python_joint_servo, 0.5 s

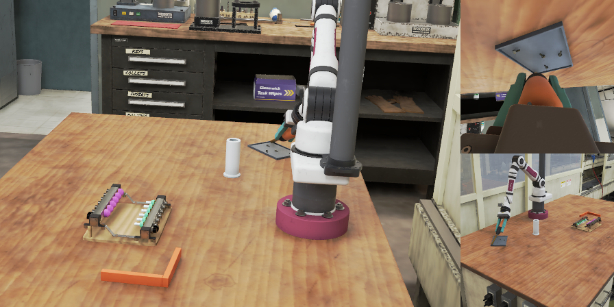R joints 93 46 118 135 40 16, 55 -513 58, 29 -70 -66, 96 22 18, 32. Camera 150 1472 652, 3 -95 -31, -100 -5 5
arm.servo_j([1.619, 0.802, 2.053, 2.357, 0.704, 0.276])
arm.gripper.move(0.032)

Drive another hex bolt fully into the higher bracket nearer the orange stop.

arm.servo_j([1.594, 0.700, 2.075, 2.315, 0.566, 0.479])
arm.gripper.move(0.000)
